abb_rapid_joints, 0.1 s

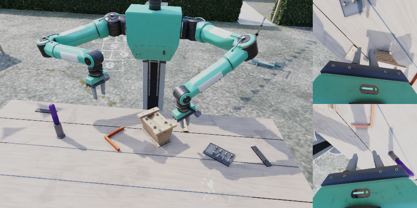R joints 69 57 -72 123 -100 95 3, 479 -253 1011, 0 1 -100, 87 -50 0, 46. L joints 98 33 -123 99 -85 73 -83, 552 213 912, -14 17 -98, 56 -80 -22, 22. Torso joints 705. Base. Camera 1412 95 1659, -81 -4 -59, -7 100 4
T_ROB_R: MoveAbsJ [68.7,56.9,-72.1,122.6,-99.7,95.5,3.3], vmax, fine, tool0;
T_ROB_R: g_MoveTo 46.5;
T_ROB_L: MoveAbsJ [97.5,33.3,-123.2,98.8,-85.2,72.7,-82.6], vmax, fine, tool0;
T_ROB_L: g_MoveTo 22.4;
Set_torso [705.4];
Set_base [0.0,0.0,0.0];

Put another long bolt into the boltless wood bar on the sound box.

T_ROB_R: MoveAbsJ [69.3,56.9,-71.6,122.7,-99.0,96.1,3.4], vmax, fine, tool0;
T_ROB_L: MoveAbsJ [98.9,33.2,-125.4,97.6,-83.9,73.1,-65.4], vmax, fine, tool0;
Set_torso [698.6];
